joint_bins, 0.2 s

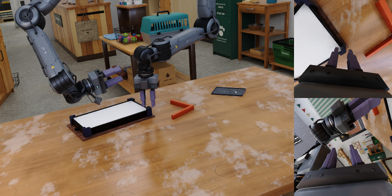R joints 20 54 -80 80 -60 73 -95, 166 -185 192, -27 95 17, -39 6 -92, 42. L joints -2 3 -59 91 -14 -87 51, 215 -77 62, 0 -1 -100, 37 93 -1, 30. Torso joints 577. Base. Camera 1551 -229 583, -93 10 -35, 14 98 -10

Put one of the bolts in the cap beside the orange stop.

127 128 129 128 128 128 128 113 120 139 132 151 126 123 126 81 128 128 128 128
